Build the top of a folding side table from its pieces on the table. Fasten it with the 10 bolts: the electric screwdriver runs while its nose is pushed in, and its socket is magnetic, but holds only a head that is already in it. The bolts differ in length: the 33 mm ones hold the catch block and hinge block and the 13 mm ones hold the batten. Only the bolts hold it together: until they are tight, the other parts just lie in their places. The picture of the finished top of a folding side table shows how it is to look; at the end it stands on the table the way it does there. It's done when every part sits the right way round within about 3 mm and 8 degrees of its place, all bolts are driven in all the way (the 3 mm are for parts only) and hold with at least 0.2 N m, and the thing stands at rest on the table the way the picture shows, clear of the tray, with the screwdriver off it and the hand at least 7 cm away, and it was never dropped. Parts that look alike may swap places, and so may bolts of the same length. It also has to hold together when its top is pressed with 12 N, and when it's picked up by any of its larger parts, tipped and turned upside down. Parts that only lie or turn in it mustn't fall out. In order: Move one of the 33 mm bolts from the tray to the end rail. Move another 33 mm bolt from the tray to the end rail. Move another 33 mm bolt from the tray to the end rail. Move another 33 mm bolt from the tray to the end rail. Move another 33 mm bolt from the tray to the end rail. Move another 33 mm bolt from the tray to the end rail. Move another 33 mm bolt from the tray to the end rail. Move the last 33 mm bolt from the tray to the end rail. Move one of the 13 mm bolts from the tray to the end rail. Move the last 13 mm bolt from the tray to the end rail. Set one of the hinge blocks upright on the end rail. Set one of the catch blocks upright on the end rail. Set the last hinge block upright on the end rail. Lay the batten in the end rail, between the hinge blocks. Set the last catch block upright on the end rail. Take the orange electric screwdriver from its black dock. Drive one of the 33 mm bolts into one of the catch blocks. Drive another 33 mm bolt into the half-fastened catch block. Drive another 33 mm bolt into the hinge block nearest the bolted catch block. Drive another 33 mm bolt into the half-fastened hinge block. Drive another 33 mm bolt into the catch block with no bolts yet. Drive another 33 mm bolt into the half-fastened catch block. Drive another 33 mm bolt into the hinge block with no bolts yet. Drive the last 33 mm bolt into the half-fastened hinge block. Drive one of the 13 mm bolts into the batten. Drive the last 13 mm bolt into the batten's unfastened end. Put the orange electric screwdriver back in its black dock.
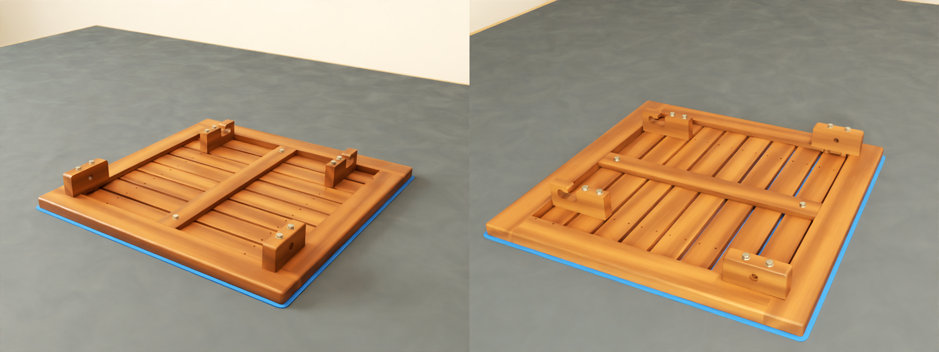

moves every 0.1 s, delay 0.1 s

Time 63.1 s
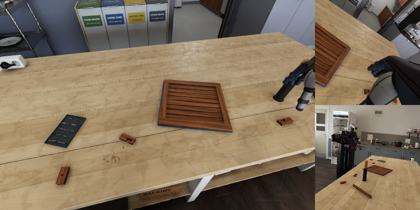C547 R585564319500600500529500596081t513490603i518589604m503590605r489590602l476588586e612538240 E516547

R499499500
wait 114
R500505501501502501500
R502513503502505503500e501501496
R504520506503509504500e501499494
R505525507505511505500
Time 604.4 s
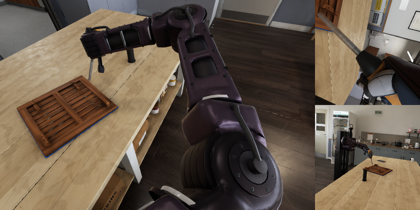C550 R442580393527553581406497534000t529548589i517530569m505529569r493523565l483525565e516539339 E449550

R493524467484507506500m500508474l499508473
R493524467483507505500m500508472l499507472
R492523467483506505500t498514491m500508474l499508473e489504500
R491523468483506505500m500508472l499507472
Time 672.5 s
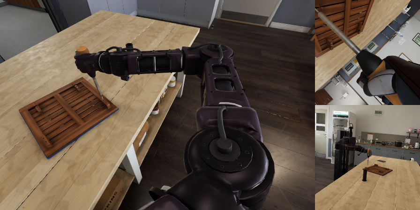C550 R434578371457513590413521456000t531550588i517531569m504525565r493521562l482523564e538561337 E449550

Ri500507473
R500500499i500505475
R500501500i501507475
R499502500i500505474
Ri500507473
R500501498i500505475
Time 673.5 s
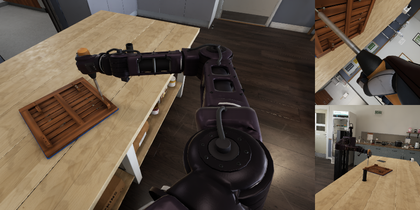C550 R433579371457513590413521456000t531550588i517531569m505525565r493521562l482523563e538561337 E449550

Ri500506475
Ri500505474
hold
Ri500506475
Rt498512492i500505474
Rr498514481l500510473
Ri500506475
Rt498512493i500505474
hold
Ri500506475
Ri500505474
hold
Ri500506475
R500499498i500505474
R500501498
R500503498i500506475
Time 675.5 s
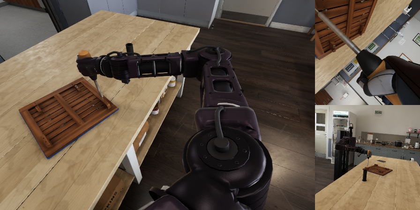C550 R433582371457513590413521455000t531551588i517531569m505525565r493521562l482523563e537563337 E449550

R500504498r499514481
R500504499i500506475
R500504499i500505474
R500503499
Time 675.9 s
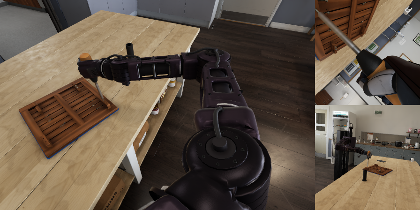C550 R433584371457513590413521456000t531551588i517531569m505525565r493521562l482523563e537564337 E449550

R500503498i500506475
R500502498i500505474
R500501498
Ri500506475l499510473
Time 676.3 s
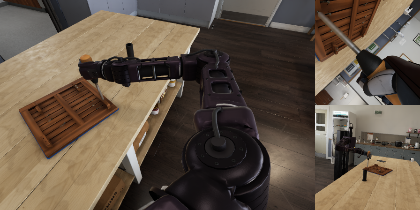C550 R433585372457513590413521456000t531551588i517531569m505525565r493521562l482523563e537565337 E449550

Ri500505474r498514481
hold
Ri500506475
Ri500505474
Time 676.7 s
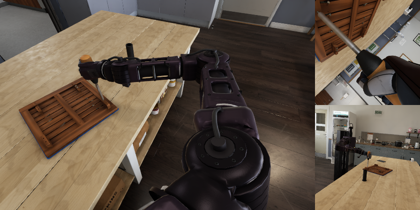C550 R433586372457513589413521455000t531551588i517531569m505525565r493521562l482523563e537565337 E449550

Rl500510473
Ri500506475
Ri500505474
hold
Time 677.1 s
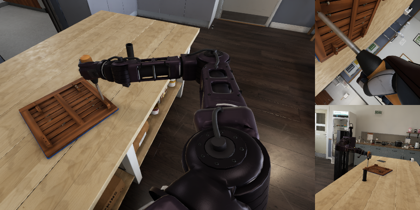C550 R433586371457514589413521455000t531551588i517531569m505525565r493521562l482523563e537565337 E449550

Ri500506475
Ri500505474
hold
Ri501507475
R500500499i500505474
R500502499
R500503499i500506475
Ri500505474
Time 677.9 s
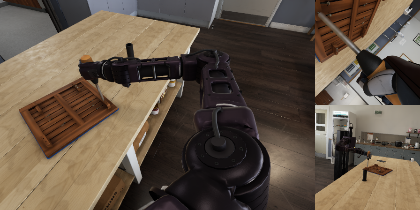C550 R433586372457514589413521455000t531551588i517531569m505525565r493521562l482523563e537565337 E449550

R500502499i501507473
R500503499i500505475
Ri501507475
R499503499t497512493i500505474
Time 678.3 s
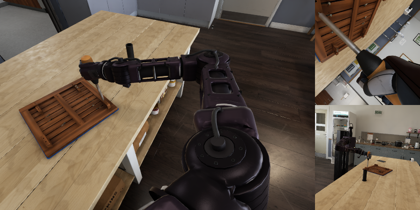C550 R433586372457513590413521456000t531551588i517531569m505525565r493521562l482523563e537565337 E449550

R499503499i500507473
R500504498i500505475
Ri500507475
Ri500505474
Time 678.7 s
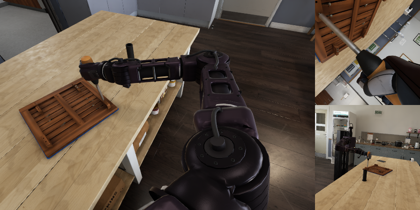C550 R433587372457513590413521456000t530551588i517531569m505525565r493521562l482523563e537565337 E449550

R499503499i500507473
R499504499i500505474
Ri500506475
Ri500505474
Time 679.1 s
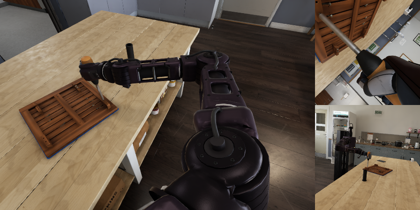C550 R433587372457513590413521455000t530551588i517531569m505525565r493521562l482523563e537566337 E449550

Ri500506474
Ri501507474
Ri501507473
Ri501507475
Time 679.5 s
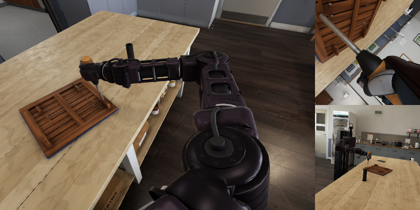C550 R433587372457513589413521455000t530551588i517531569m505525565r493521562l482523563e537566337 E449550

Ri500506474
Ri500507473e502516496
hold
hold
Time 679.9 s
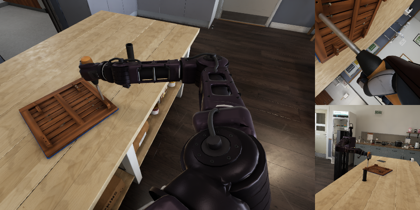C550 R433587372457514589413521455000t530550588i517531569m505525565r493521562l482523563e537568337 E449550

Rt498512493i501507475
Ri501507473
R500503499
Ri500507475
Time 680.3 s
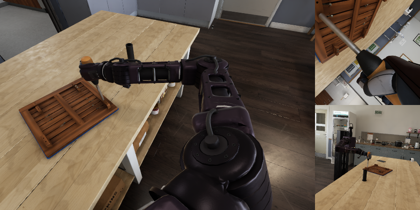C550 R433587372457513589413521455000t531550588i517531569m505525565r493521562l482523563e537569336 E449550

Ri500507473
hold
Ri500507475m500514483
Ri500507473
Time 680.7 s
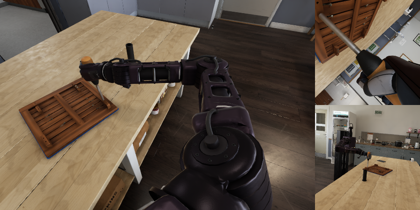C550 R433587372457513589413521455000t531550588i517531569m505525565r493521562l482523563e537569336 E449550

Rl499510473
Ri501507475
Ri501507473
R500503498m500514482
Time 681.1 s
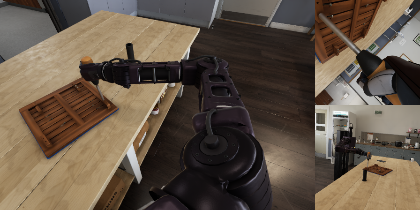C550 R433587372457513589413521455000t531550588i517531569m505525565r493521562l482523563e537569336 E449550

R500504498i500506474
Ri500507473l500510473
hold
R500503499i500507475
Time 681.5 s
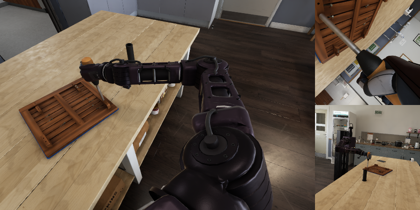C550 R433588372457513590413521455000t531550588i517531569m505525565r493521562l482523563e537570336 E449550

R500504499i500507473
hold
Ri500506474
Ri501507475
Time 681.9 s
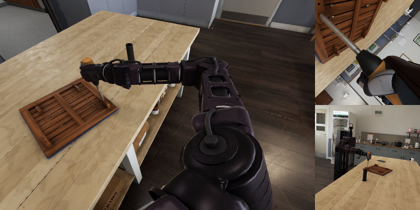C550 R433588372457513590413521455000t531550588i516531569m505525565r493521562l482523563e537570336 E449550

R499504499i501507473
hold
Ri500505474
Ri500506475
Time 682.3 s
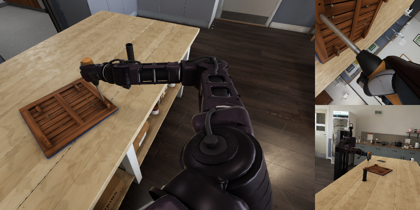C550 R433588372457513589413521455000t531550588i517531569m505525565r493521562l482523563e537570336 E449550

R500504498i500507473
Ri500505474
Ri500506474
Ri500507473
Ri500505474
Ri500505475
Rt499512492i501507474
Ri501507473
hold
Rt498512493i500506474
Ri500506475
Ri500506474e500514496
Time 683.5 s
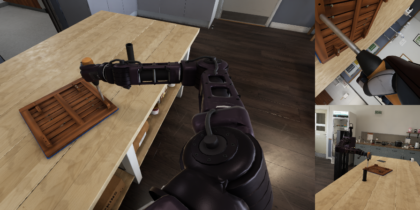C550 R433588372457513589413521455000t531551587i517531569m505525565r493521562l482523563e537570336 E449550

Ri500507473
Ri500507475m499513481
Ri500507473
Ri500505474
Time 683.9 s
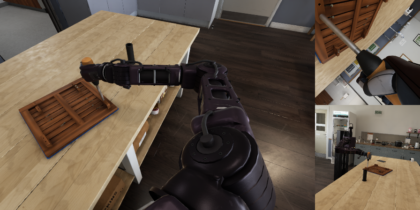C550 R433588372457513589413521455000t531550588i516531569m504525565r493521562l482523563e537573335 E449550

hold
Rt497512493i500506474
hold
Ri501507474m500514482
Ri501507473
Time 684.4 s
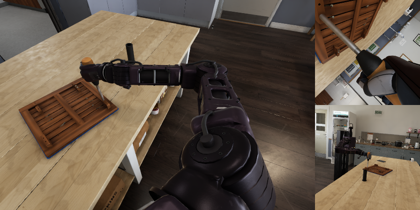C550 R433588372457513589413521455000t531550588i517531569m504525565r493521562l482523563e537573335 E449550

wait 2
Ri500505474
Ri500506474
Ri500505474
R500502499i500505475
R500497499i500507474
R500492499i500507473r499514481
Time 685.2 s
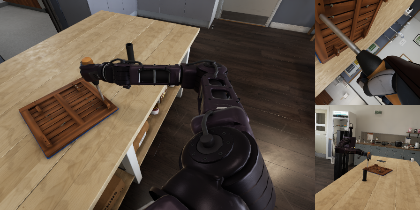C550 R433587372457513589413521455000t531550588i517531569m504525565r493521562l482523563e537572335 E449550

R500490500498499501500
R499488501497498502500i500505474m500514482
R499489503494496503500i500505475
R495495506490495504500i500506474
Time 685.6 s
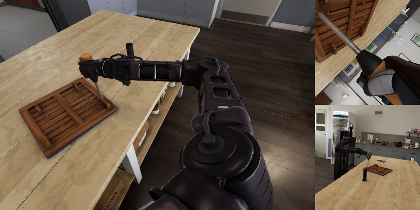C550 R433584372455515588414518453000t531550588i517531569m505525565r493521562l482523563e538571335 E449550

R489499508487496504500i501507473
R482503509484498503500i501507475
R476506509482501501500i501507473
R474508508482504499500i500505474
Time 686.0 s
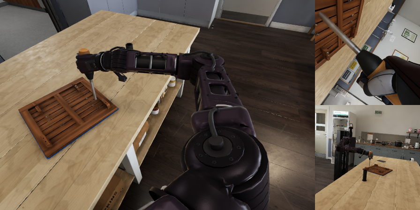C550 R427586376450530582415503447000t531550588i517531569m505525565r493521562l482523563e534567337 E449550

R474510507482505498500r498514481
R476511506482506498500i500507473
R479510504482508498500e471496500
R483511502483510498500i500506474
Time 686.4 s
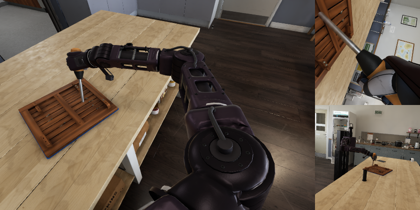C550 R416592380459554573410490457000t531550588i517531569m505525565r493521562l482523563e517565339 E449550

R489512500485511497500i500507475
R494512498487513497500i500506474
R497511496488514496500i500507475
R499511495489514496500
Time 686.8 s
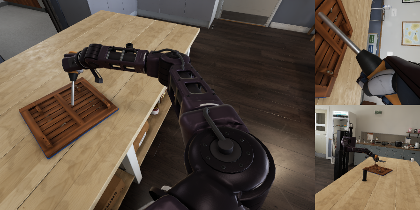C550 R413598381472568568404487474000t531550588i517531569m505525565r493521562l482523563e511566338 E449550

R499510495489515496500i501507473
R499511495489515496500i501507475
R499511495489515496500i500505474
R500511496488514495500i500507475
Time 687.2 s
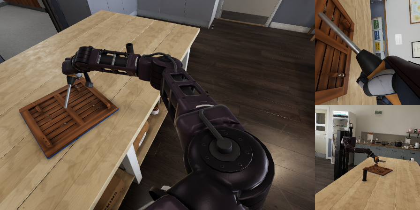C550 R413604379490580560401490497000t531550588i517531569m505525565r493521562l482523563e505569336 E449550

R500511496489514495500
R500510496489515496500i500507473
R499510496489515496500i501507475
R499510496489514496500i500505474
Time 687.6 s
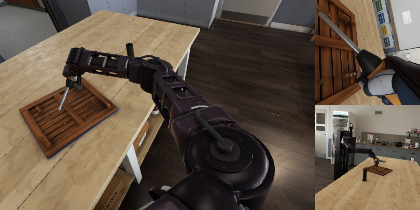C550 R413610378507589546402498520000t531550588i517531569m505525565r493521562l482523563e498569334 E449550

R500512495489514496500i500507475
R502514494489515497500r498514481
R505516491490515498500i501507473
R508518489491514498500i501507475
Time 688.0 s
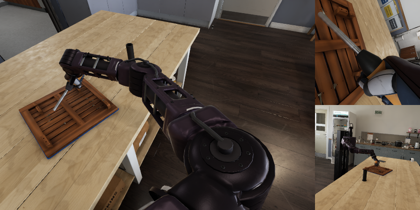C550 R414616376520594527409507540000t531550588i517531569m505525565r493521562l482523563e490570331 E449550

R508517489493513499500i500505474
R506514491495510499500i500507475
R503512493496506500500
R502510496498503500500i500507473
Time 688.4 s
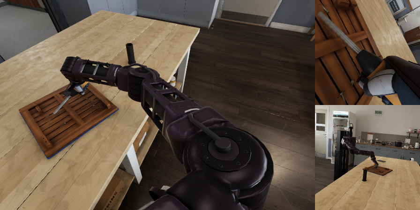C550 R417624371525596514417514554000t531550588i517531569m505525565r493521562l482523563e489573330 E449550

Ri501507475
R501500498i500505474
Ri501507475
hold
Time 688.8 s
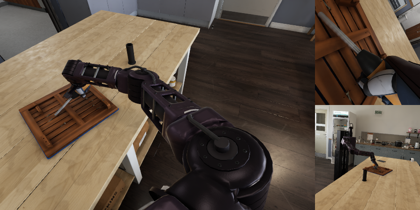C550 R418627371525596513418514555000t531550588i517531569m505525565r493521562l482523563e489575329 E449550

Ri500507473
Ri500507475
Ri500505474
Ri500507475
hold
Ri501507473
Ri501507475
R500498499500501501500i500505474
R500500498501501501500i500507475
R500502496
R500503495501500501500i500507473e502500501
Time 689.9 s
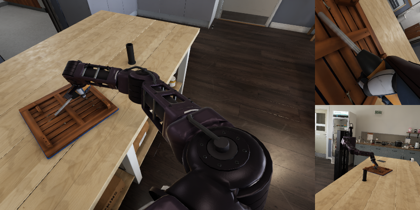C550 R418627371525596514418513556000t531550588i517531569m505525565r493521562l482523563e489575329 E449550

R499502496i501507475
R497500495i500505474
R495499493i501507475
R492499490
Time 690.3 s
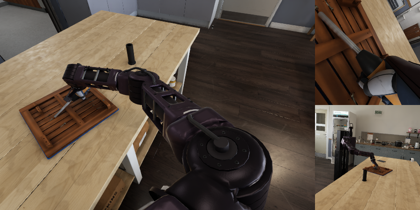C550 R417629369524596514418512556000t531550588i517531569m505525565r493521562l482523563e489575329 E449550

R490499488500499500500i500507473
R490499489i500507475
R492500491500499500500i500505474m499514482
R495499493i500507475
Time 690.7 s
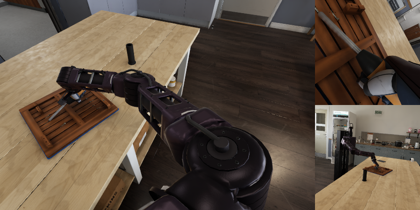C550 R412629365523596513418512556000t531551588i517531569m505525565r493521562l482523563e485576327 E449550

R497499495500500500500
Ri500507473
Ri501507475
Ri500505474
Ri501507475
R498498497
R498498496i501507473
R497498495i500507475m500514482r498513480
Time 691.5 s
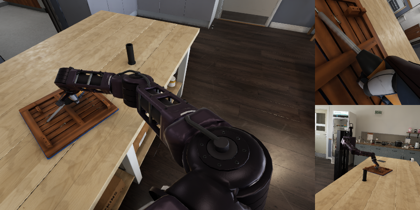C550 R412629364523596513418512556000t531551588i517531569m504525565r493521562l482523563e485576327 E449550

Ri500505474
R497498495i500507475
R497498495
R496498495i500507473
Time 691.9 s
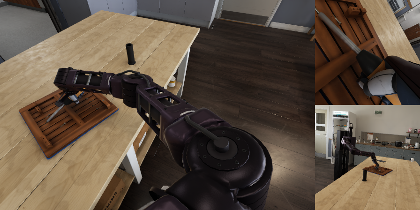C550 R411629364523596513418512556000t531551588i517531569m504525565r493521562l482523563e484576326 E449550

Ri501507475
R497498495i500505474
R497499495i501507475
hold
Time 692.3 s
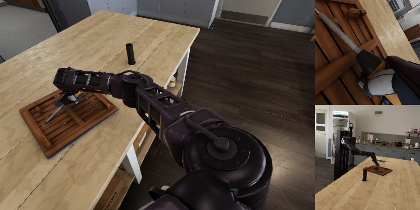C550 R411629363523597513418512556000t531550588i517531569m504525565r493521562l482523563e484576326 E449550

Ri500507473
Ri500507475
Ri500505474
Ri500507475r499514481
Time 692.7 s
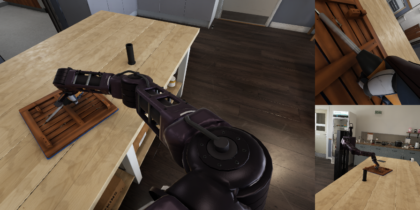C550 R411629363523597512418512556000t531550588i517531569m504525565r493521562l482523563e484576326 E449550

Re497513494
Ri501507473
Ri501507475
Ri500505474m500514482
